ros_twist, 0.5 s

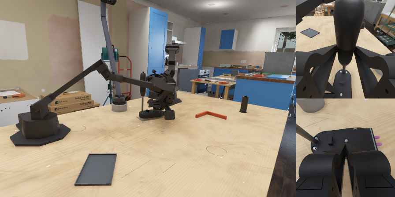R 258 41 51, -68 26 -69, 36 93 0, 0. L 212 -9 189, -26 -90 -36, -96 28 -1, 32. Camera 836 -689 337, -64 74 -23, 75 66 4

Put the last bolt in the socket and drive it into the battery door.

right_twist: {linear: {x: 0.000, y: 0.000, z: 0.000}, angular: {x: 0.00, y: 0.00, z: 0.00}}
right_gripper: {position: 0.000}
left_twist: {linear: {x: 0.000, y: 0.001, z: -0.001}, angular: {x: 0.00, y: 0.00, z: 0.00}}
left_gripper: {position: 0.021}
